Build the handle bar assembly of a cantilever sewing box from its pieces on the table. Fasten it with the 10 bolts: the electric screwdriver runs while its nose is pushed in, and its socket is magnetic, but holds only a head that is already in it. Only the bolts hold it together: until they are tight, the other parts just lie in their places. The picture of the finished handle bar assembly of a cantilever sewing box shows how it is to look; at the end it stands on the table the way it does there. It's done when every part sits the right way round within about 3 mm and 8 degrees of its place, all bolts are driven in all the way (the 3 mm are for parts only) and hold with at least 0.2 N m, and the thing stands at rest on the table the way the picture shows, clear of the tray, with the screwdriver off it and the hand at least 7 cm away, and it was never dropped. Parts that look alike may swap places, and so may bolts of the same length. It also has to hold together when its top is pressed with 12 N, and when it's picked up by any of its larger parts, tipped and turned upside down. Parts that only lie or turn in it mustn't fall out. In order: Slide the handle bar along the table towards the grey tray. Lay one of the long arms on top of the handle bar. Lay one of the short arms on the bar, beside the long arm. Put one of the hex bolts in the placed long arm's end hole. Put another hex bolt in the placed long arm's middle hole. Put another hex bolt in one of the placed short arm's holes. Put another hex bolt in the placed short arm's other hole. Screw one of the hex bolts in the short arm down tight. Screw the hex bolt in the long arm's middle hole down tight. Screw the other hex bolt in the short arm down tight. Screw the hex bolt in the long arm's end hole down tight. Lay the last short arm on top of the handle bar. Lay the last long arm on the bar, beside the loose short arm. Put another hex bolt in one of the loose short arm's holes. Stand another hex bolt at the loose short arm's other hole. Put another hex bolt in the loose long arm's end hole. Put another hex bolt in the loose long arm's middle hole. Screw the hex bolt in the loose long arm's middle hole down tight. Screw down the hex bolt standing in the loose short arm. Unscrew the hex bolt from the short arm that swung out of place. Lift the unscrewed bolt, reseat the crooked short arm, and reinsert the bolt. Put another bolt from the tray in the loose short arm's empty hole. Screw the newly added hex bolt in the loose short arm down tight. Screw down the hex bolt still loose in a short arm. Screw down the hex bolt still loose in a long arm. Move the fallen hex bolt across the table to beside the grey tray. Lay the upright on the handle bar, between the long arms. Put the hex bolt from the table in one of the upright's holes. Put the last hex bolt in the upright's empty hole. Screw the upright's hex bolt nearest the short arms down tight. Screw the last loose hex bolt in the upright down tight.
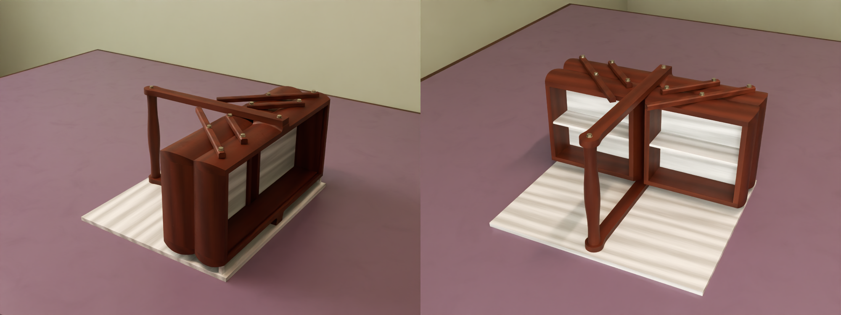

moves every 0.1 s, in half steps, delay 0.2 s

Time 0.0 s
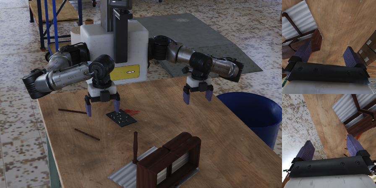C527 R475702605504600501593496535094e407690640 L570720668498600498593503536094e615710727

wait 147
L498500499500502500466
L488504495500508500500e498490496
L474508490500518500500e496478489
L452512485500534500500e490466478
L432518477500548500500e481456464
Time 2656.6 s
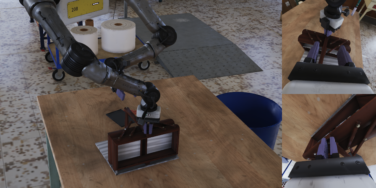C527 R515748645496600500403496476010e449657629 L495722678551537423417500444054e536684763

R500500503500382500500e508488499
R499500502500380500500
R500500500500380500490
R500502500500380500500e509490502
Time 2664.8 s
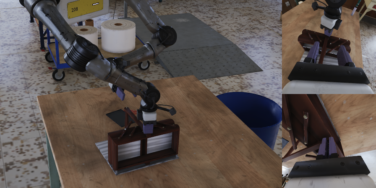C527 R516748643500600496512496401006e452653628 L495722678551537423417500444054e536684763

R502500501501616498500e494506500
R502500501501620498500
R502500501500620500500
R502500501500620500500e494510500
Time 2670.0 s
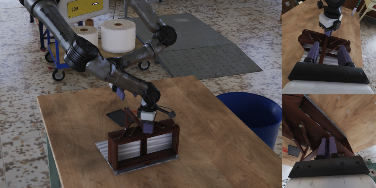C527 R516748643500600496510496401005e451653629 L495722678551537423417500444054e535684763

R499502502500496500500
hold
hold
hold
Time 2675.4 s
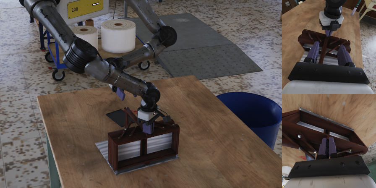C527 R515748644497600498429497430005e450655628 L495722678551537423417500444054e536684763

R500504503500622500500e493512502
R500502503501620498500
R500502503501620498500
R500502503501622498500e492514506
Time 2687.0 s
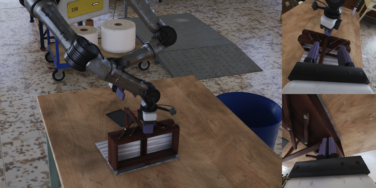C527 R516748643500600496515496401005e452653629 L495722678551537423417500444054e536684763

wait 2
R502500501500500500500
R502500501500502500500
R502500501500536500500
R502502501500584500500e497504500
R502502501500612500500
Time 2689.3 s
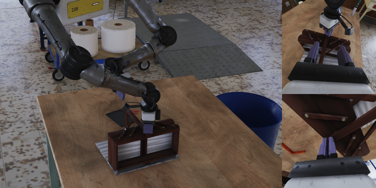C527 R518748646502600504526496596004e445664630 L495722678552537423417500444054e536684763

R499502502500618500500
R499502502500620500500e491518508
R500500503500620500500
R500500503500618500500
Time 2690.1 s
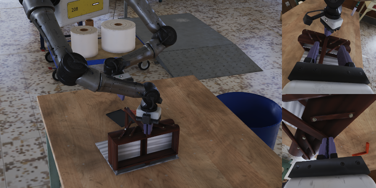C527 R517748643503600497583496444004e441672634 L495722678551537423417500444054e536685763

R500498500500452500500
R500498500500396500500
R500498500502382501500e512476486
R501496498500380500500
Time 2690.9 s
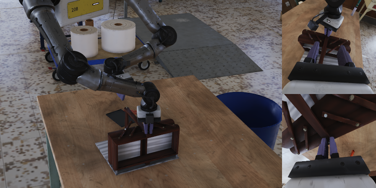C527 R518748645504600501590496543009e443666631 L495722678551537423417500444054e536684763

R500498500500380500500e512480492
R499500502500382500500
R500500500500382500500
R500500500500380500500e511482496
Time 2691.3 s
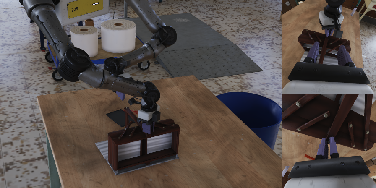C527 R518747646502600504523496597009e445662630 L495722678551537423417500444054e536684763

R500500500500380500500
R501500498500380500500
R500502500500382500500
R500500500500382500500e511482496
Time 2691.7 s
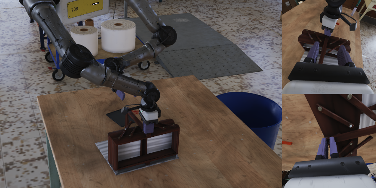C527 R516748647498600504438496578009e447659629 L496722678552537423417500444054e536684763

R500498500500380500500
R501498498498380499500
R500500500500380500500
R499502502500382500500e511486499
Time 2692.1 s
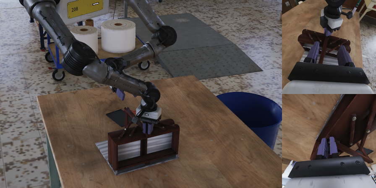C527 R515747646497600501400497501009e449656628 L495722678551537423417500444054e536684763

R502500501500382500500
R503500500500380500500
R500502500500380500491
R497502500500380500500e507490501
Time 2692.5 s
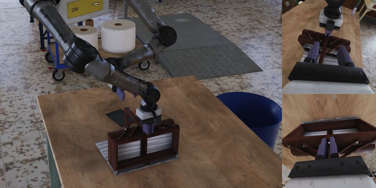C527 R515747644497600498437496423009e451654628 L495722678552537423417500444054e536684763

R498500499500382500500
R501500498500418500500
R500500500500466500500
R499500502500492500500
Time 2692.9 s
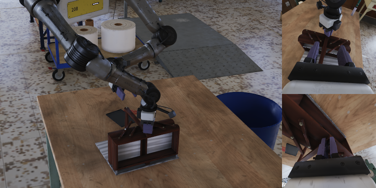C527 R516748643500600496511496401005e452653629 L496722678552537423417500444054e536684763

hold
hold
hold
hold
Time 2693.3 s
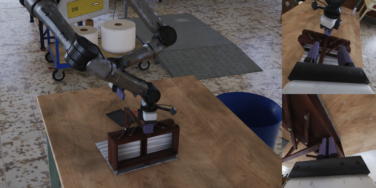C527 R516748643500600496514496401004e452653629 L495722678551537423417500444054e536684763

hold
hold
hold
hold
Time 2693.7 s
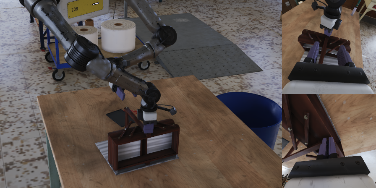C527 R516748643500600496514496401004e452653629 L495722678551537423417500444054e536684763

R500500500500508500500
R500502500500550500500
R500502500500594500500e497504500
R500502500500614500500
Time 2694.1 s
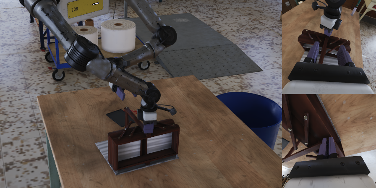C527 R516748643500600496499496400004e452653629 L495722678551537423417500444054e536684763

R500502500500620500500
R500502500500620500500e494508500
R500502500500620500500
R502502501500620500500
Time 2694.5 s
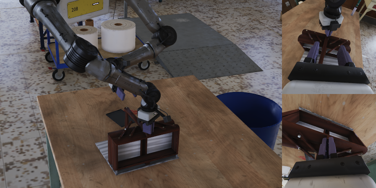C527 R515748644497600498430496429004e451655629 L495722678551538423417500444054e536684763

R502500501500618500500e494510500
R502500501500618500500
R502500501500620500500
R502502501500620497500e490512502
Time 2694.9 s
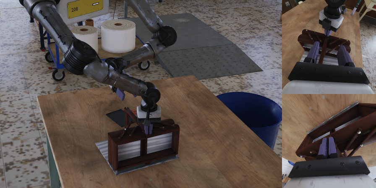C527 R515748646496600501402496521004e449657629 L495722678551537423417500444054e536685763

R502502501500620497500
R502502501501620498500
R502502501501620498500e492514503
R502502501500620500500
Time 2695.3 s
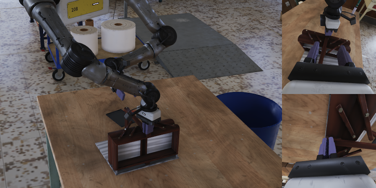C527 R516748647499600503446497584004e447660629 L495722678551537423417500444054e536684763

R502502501500618500500
R502502501501618498500e489518504
R500502500501620498500
R500502500500620500500
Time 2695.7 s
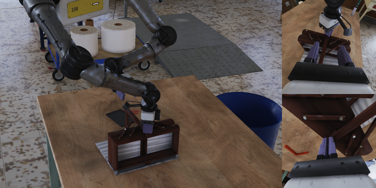C527 R518748646502600503542496591004e445663630 L495722678551538423417500444054e536684763

R500502500500620500500e491516508
R500502500498618499500
R500502500500618500500
R500502500500620500500e492520509
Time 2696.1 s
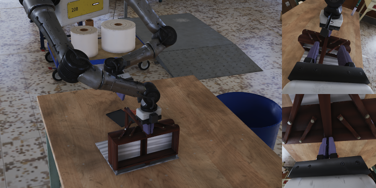C527 R518748644504600501597496523004e443667632 L496722678552537423417500444054e536684763

R500502500500620500500
R500502500500620500500
R500502500500602500514e492518509
R498502499500520500505
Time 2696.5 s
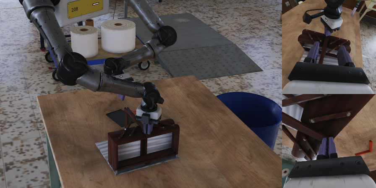C527 R518748643503600498585496447004e441672634 L495722678551537423417500444054e536684763

R498500499500430500500
R498498499499388502500e511476488
R500498500500380500500
R500498500500380500500
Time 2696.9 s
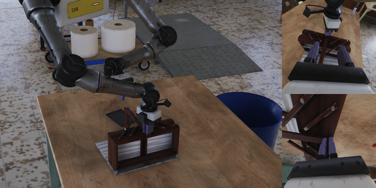C527 R518748643503600498588496452004e441670633 L496722678552537423417500444054e536684763

R500498500500380500500e511478491
R500500500500380500500
R501498498500382500500
R500500500500380500500e512480492
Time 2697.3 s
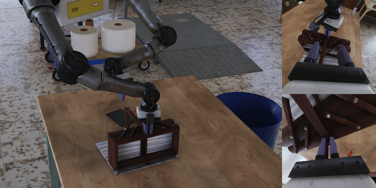C527 R519748645504600502587496549009e444666631 L495722678552537423417500444054e536684763

R502500501500380500500
R500498500500380500500
R500500500500380500500e510482495
R498500499500382500500
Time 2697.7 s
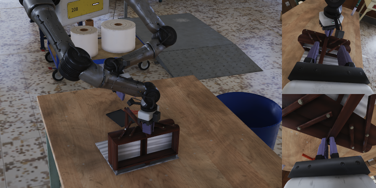C527 R518748646502600504527496596009e446662630 L495722678551537423417500444054e536684763

R500498500500382500500
R500500500500380500500e510484498
R500500500500380500500
R501498498500380500500
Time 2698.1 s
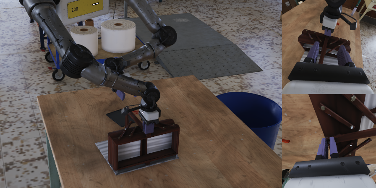C527 R516748647498600504433496574009e448659629 L495722678552537423417500444054e536684763

R500500500500382500500e510486498
R500500500500382500500
R500498500500380500500
R499500502500380500500
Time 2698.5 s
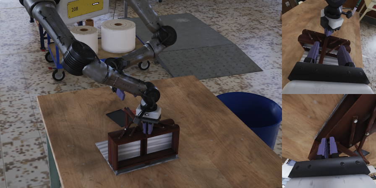C527 R515747646496600501400497494009e449656628 L495722678551537423417500444054e535684763

R499502502500380500500e511486499
R502502501500382500500
R503502500500382500491
R500502500500380500500
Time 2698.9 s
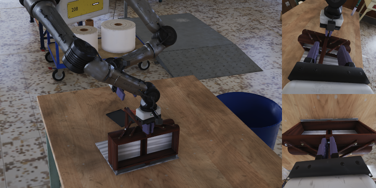C527 R515748644497600498434496425009e451654628 L495722678551538423417500444054e536684763

R498500499500388500500e506490500
R498498499500430500500
hold
hold
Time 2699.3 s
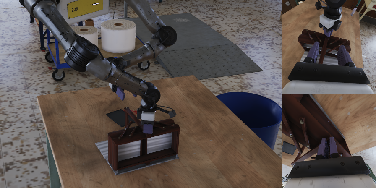C527 R516748643500600496513496401005e452652628 L495722678551537423417500444054e536684763

R500500500
hold
hold
hold
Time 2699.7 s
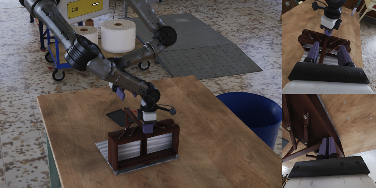C527 R516748643500600496514496401004e452652628 L495722678551537423417500444054e536684763

hold
hold
hold
hold
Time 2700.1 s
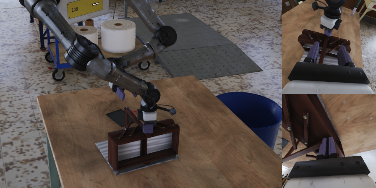C527 R516748643500600496514496401004e452652628 L495722678551537423417500444054e536684763

R500500500500514500500
R500500500500558500500
R500502500500600500500e496506502
R500502500500616500500
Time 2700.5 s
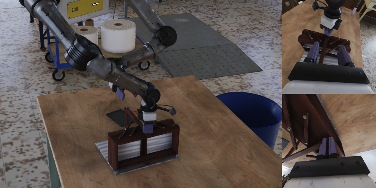C527 R515748643499600496495496400004e452653628 L495722678551537423417500444054e536684763

R500502500500620500500
R500502500500620500500e494508498
R500502500498618499500
R500500500500620500500
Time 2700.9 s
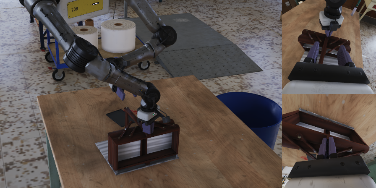C527 R515748645497600499420497441004e450655628 L495722678551538423417500444054e536684763

R500500500500620500500
R500500500500620500500e496508505
R500500500500618500500
R500502500500618500500
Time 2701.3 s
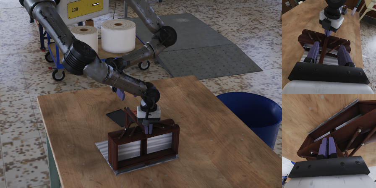C527 R515748646497600501401497515004e449657628 L495722678552537423417500444054e536684763

R500502500500620500500e493514502
R500502500500620500500
R500502500500618500500
R500502500500620500500e492514503
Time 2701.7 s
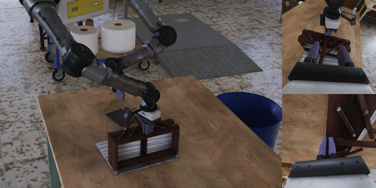C527 R517748647499600504460496592004e447660629 L495722678551537423417500444054e536684763

R499502502500620500500
R499502502501618498500
R499500502501620498500e492516506
R502500501502620501500
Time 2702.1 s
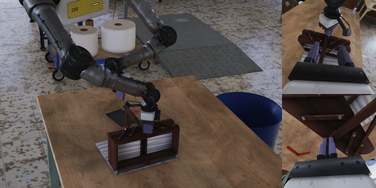C527 R518748646503600503546496589004e445664630 L496722678552537423417500444054e536684763

R502500501502618501500
R500500503500618500500e490518505
R502500501498620499500
R502500501500620500500
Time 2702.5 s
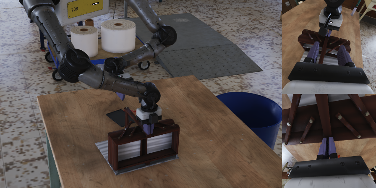C527 R518748644504600500598496519004e443667632 L495722678551538423417500444054e536684763

R500500500501618498500e489518509
R500500500500618497500
R502500501500590500514
R502500501500502500505
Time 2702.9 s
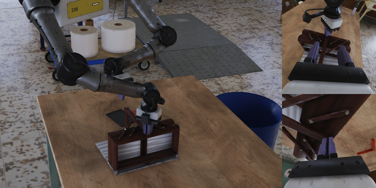C527 R517748643503600497576496435004e441671634 L495722678552537423417500444054e536684763

R502498501500418500500e508482488
R502498501500384500500
R501496498500380500500
R498498499500380500500e511476488
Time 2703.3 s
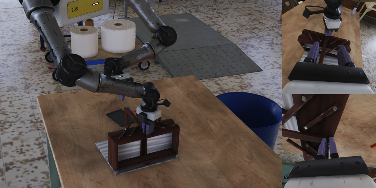C527 R518748643504600498594496466009e442670633 L495722678551537423417500444054e536684763

R500500500502380501500
R500498500502380501500
R499500502500382500500e509482492
R498500499500382500500
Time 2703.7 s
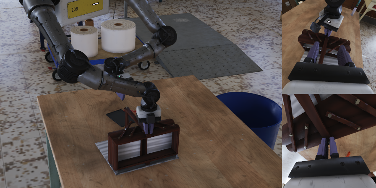C527 R519748645504600501590496543009e444665631 L496722678552537423417500444054e536684763

R501500498500380500500
R502500501500380500500e512482495
R500500503500382500500
R500500500500380500500
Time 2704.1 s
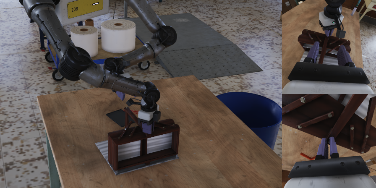C527 R518748646502600503523496597009e446661629 L495722678551537423417500444054e536684763

R500500500502380501500
R500500500500382500500e513482498
R501500498500382500500
R500500497500380500500
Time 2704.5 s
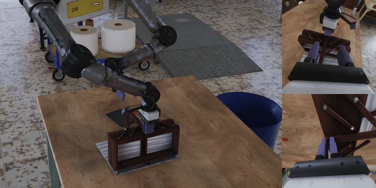C527 R516748647498600504430496571009e448658629 L495722678552537423417500444054e536684763

R499500502500380500500
R499500502500382500500e510484498
R502500501500382500500
R503498500500380500500
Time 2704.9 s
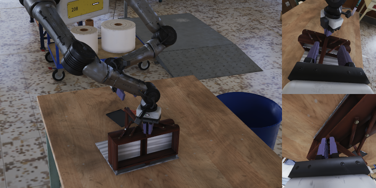C527 R515748646496600501401496490009e450656629 L495722678551538423417500444054e536684763

R500500500500380500500
R498502499500380500500e508488499
R498502499500380500491
R500502500500380500500
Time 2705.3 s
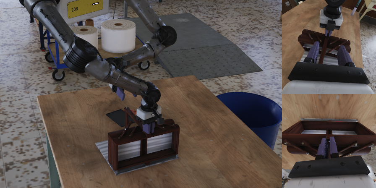C527 R515748644497600497446496416009e451654629 L495722678551537423417500444054e536684763

R500500500500396500500
R500500500500442500500e506492500
R500500500500482500500
R500500500
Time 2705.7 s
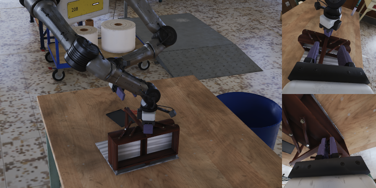C527 R516748643500600496512496401009e452652629 L495722678551537423417500444054e536684763

hold
hold
hold
hold
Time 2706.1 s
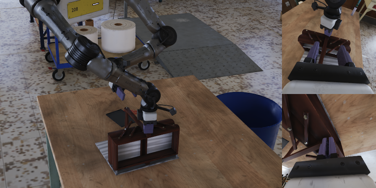C527 R516748643500600496514496401004e453652629 L495722678551537423417500444054e536684763

hold
hold
hold
hold
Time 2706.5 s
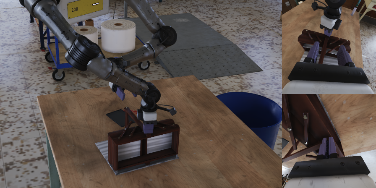C527 R516748643500600496514496401004e453652629 L495722678552537423417500444054e536684763

R500500500500530500500
R500502500501578498500
R500502500501610498500
R502502501500618500500e496506502
